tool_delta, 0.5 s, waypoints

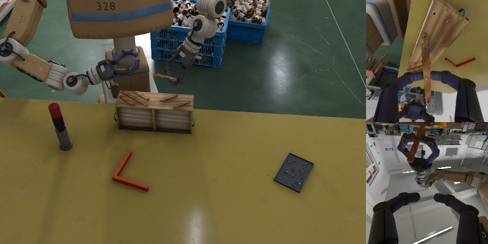R -142 707 1036, 92 -31 25, -27 0 96, 25, tips 0 -21 130, 0 20 131. L -42 806 1036, -51 85 -13, 38 9 -92, 8, tips 0 13 129, 0 -12 130. Base. Camera 1781, 1 70 71, 100 -1 0

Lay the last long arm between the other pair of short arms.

R500500500500500500501t500500500i500500500 L519509512495526495492t500498499i500505497 B500500501
